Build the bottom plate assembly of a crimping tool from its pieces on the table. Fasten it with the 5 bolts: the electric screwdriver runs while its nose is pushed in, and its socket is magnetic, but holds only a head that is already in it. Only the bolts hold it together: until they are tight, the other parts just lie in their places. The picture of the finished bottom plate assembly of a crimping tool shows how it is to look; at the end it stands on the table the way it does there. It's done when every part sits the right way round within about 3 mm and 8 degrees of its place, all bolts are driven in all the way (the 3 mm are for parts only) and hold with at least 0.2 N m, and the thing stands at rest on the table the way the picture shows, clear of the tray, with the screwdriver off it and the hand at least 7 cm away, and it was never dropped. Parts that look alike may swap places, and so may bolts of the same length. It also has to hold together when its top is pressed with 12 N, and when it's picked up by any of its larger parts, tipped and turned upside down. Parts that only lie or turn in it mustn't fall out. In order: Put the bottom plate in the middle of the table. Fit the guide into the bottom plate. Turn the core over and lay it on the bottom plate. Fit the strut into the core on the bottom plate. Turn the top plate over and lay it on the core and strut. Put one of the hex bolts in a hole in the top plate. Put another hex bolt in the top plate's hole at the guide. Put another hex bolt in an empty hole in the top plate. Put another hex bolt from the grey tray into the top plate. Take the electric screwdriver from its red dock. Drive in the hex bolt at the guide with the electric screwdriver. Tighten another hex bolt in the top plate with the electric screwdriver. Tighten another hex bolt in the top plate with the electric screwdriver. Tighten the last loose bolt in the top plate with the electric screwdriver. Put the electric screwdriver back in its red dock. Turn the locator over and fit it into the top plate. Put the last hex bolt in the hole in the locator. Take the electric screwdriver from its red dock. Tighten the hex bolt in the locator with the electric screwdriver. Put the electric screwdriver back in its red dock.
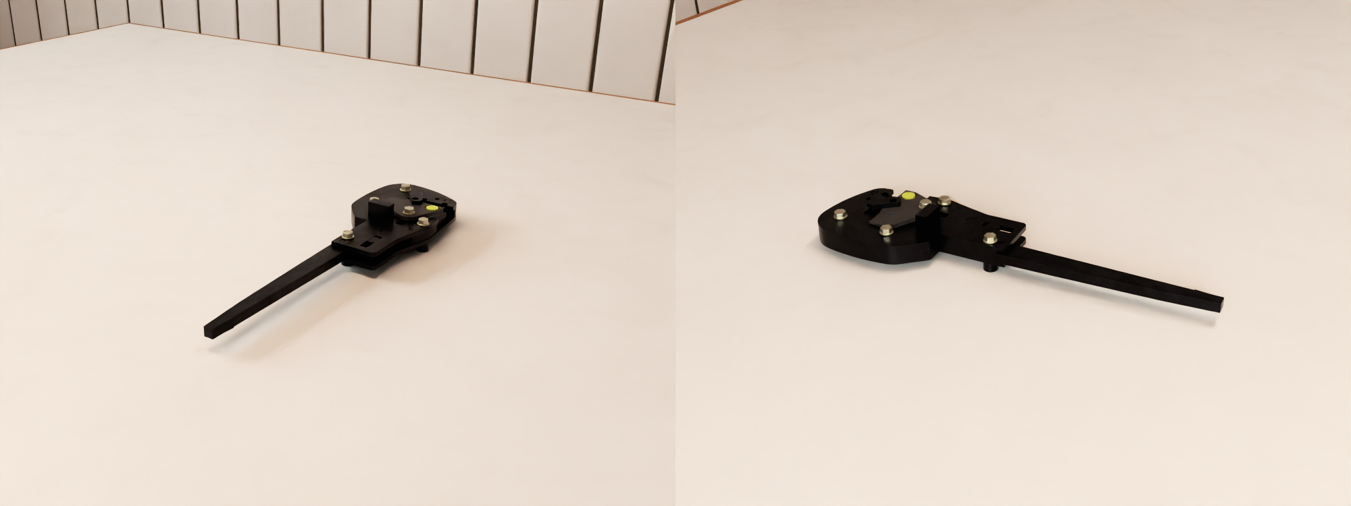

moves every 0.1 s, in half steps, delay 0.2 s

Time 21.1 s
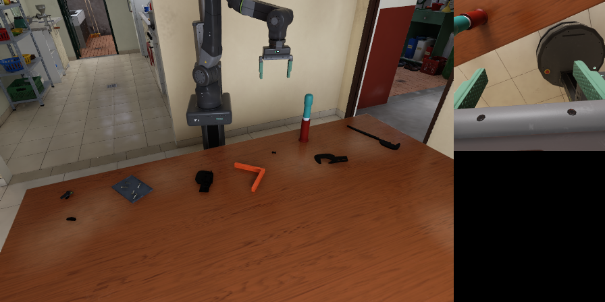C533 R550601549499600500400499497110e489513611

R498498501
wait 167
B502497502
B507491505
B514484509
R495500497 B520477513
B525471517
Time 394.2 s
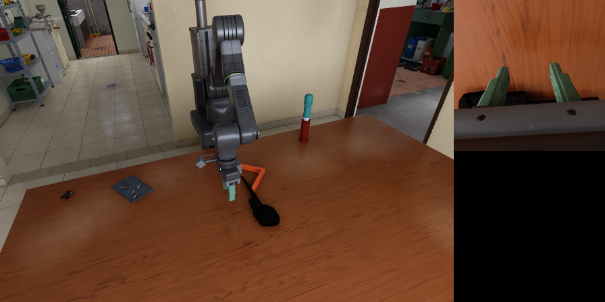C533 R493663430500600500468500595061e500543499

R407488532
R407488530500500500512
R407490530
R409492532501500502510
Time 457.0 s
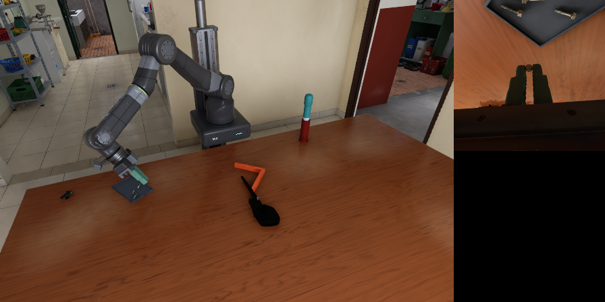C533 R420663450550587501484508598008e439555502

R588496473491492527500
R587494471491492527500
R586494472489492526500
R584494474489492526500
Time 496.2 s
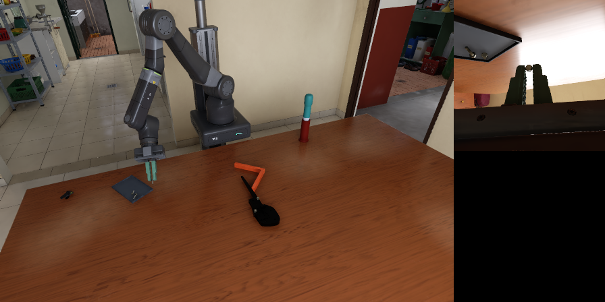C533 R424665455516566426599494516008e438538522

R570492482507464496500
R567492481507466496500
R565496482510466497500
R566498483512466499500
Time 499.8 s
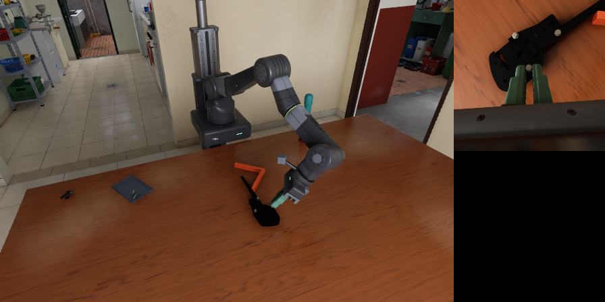C533 R533666417444583508519504598008e537575490

hold
R498498501
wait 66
R496500499499500502500
R493502498
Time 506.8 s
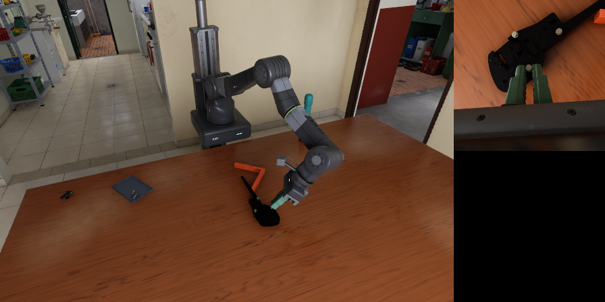C533 R533666417444583508519504598008e537576490

R496506499498500501500
R498504501498500501500
R498504501
hold
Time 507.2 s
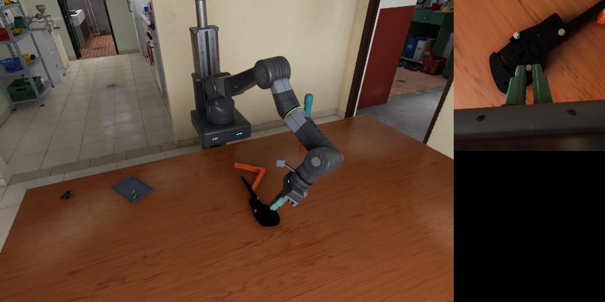C533 R532667417443582507519505598008e537576490

R498500499
R500500500
R502500501
R503500503
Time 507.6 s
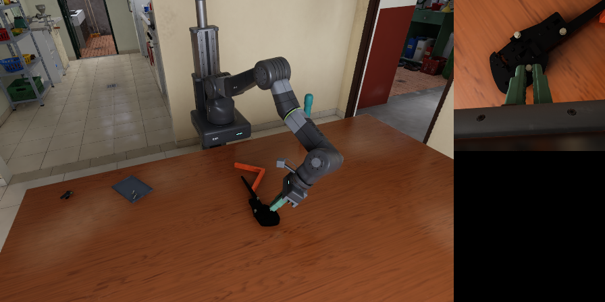C533 R532668416443582507519505598008e537577489

R499500504
R497500505
R495500504
hold
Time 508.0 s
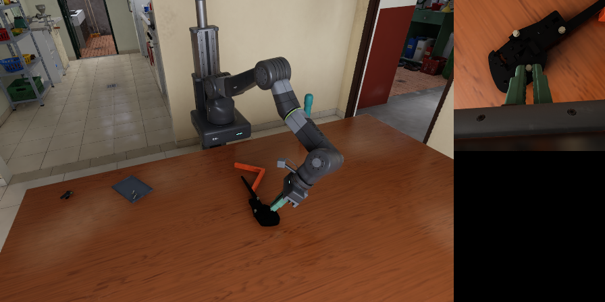C533 R532668417443582506519505598008e537577489

R496498499
R498498499
R499498498
hold
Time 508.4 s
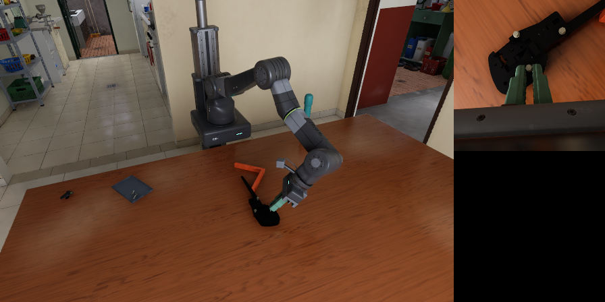C533 R532668417443582507519505598008e537577489

R501500502
hold
hold
R499502502
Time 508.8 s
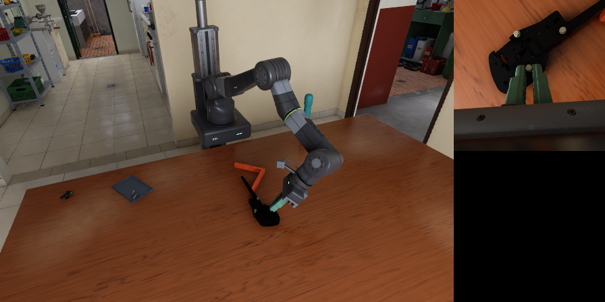C533 R532669417443582507519505598008e537577489

R499506502
R499506502
hold
R500498500500500500514
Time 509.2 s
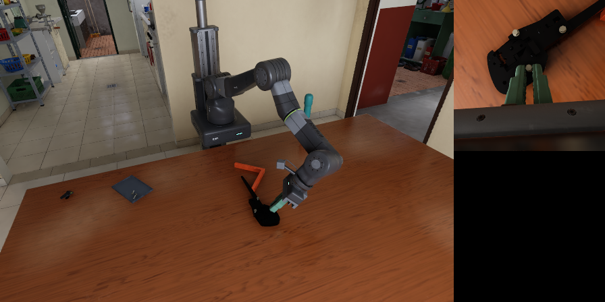C533 R532670417443582507519505598008e537578489

R500498500500500500507
hold
hold
hold
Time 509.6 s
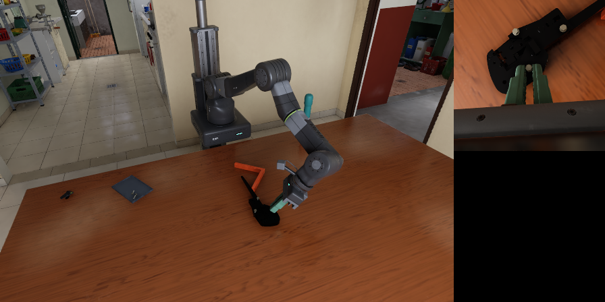C533 R532670417443582507519505598016e538578489

hold
hold
hold
hold
hold
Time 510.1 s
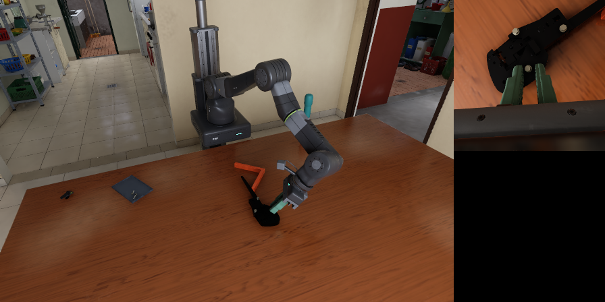C533 R532670417443582507519505598015e538578489

hold
hold
hold
hold
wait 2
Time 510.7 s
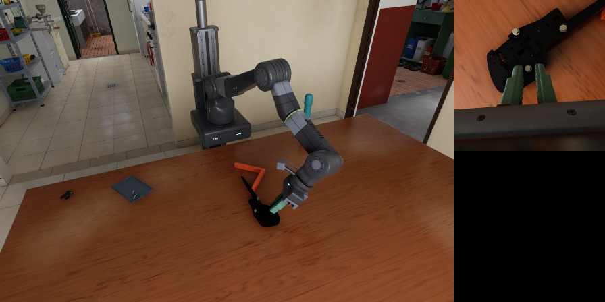C533 R532670417443582507519505598015e538578489

hold
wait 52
R499492502
R499482504
R490476507502502493500
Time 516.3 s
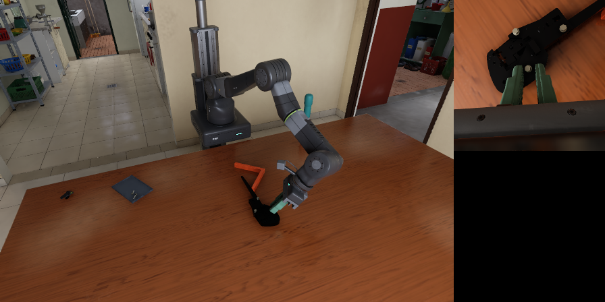C533 R532670417443582507519505598015e538578489

R476474511506504484500
R463480515510504476500
R457490518515506471500
R456496521515508467500
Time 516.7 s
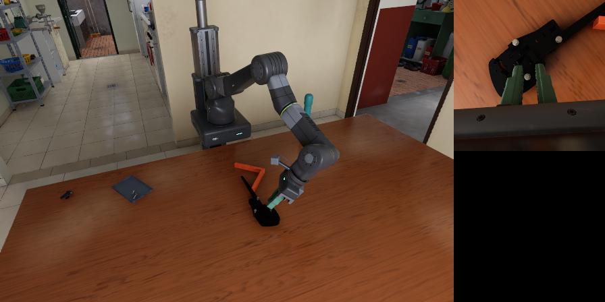C533 R529665418450586510521501598015e534572490

R454496521513508465500
R452496522511508466500
R452496520509508466500
R454496519507510467500
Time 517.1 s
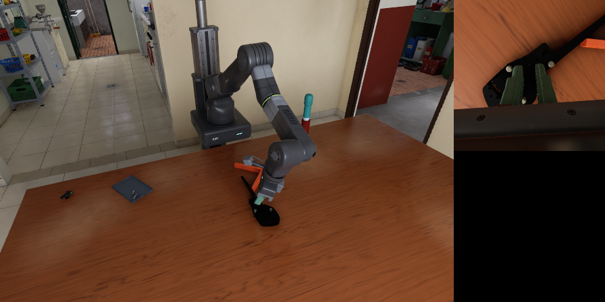C533 R519664422474594522524484596015e522564489

R455496517505510465500
R452496516503512466500
R452494514501514466500
R452496516497514466500
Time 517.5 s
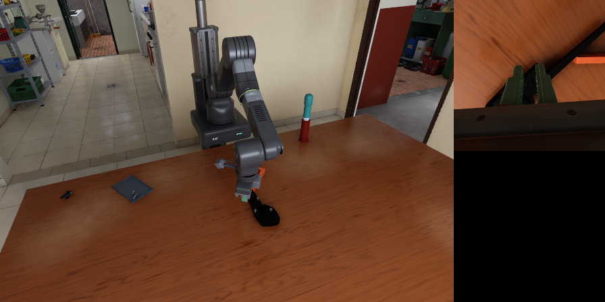C533 R508664426501596527526473593015e508558489

R450498516495514466500
R450498514493516469500
R451498512490518472500
R451496512488520472500
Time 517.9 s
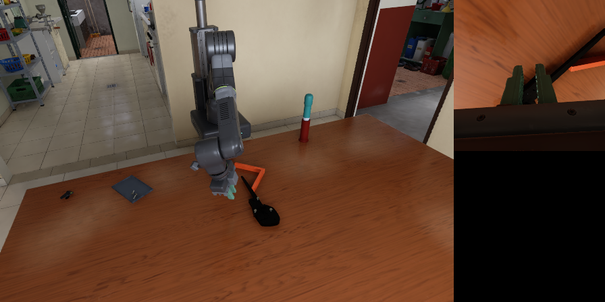C533 R497664429529593523528468591015e494553489

R449496512486522473500
R449496510485522475500
R451494512483524478500
R449496512484526480500
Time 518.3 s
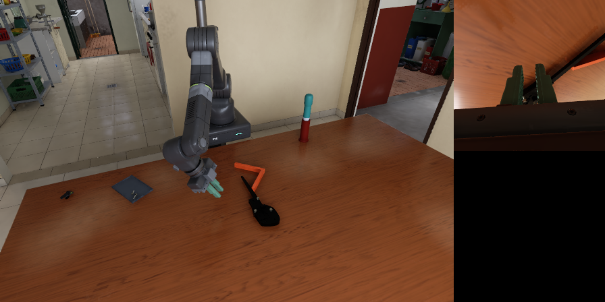C533 R486664431551586508536470588015e479550492

R447498511482526482500
R444498509481526485500
R444498509482528486500
R443500510482530488500
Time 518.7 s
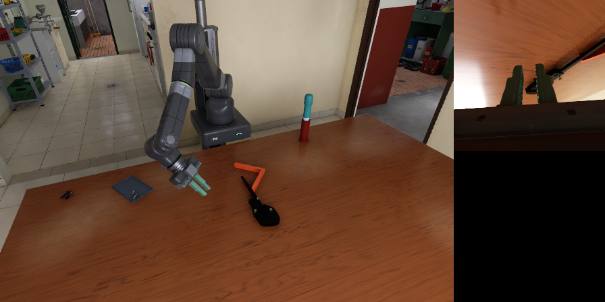C533 R475663433562577486549476584015e467547496

R441500511483530492500
R441500511484530494500
R443498510484532494500
R443498510484534496500
